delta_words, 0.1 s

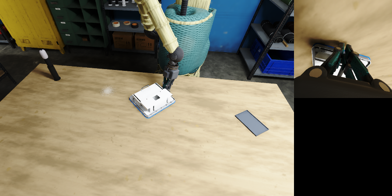R 125 717 762, -16 98 -11, 60 1 -80, 6. Base. Camera 750, 0 73 68, 100 1 0

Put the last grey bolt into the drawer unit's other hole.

R down 1 near 1 tipaway 0 close 6 B500500500
